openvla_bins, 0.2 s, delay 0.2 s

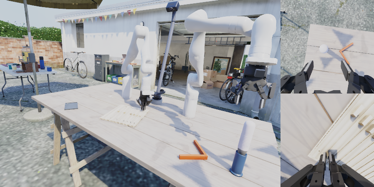R 25 110 1176, -10 92 38, -95 3 -30, 7. L 431 35 588, -22 97 -3, -87 -18 46, 71. Camera 466, 6 -96 -27

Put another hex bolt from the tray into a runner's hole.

129 129 128 128 128 128 21 128 128 128 128 128 128 211
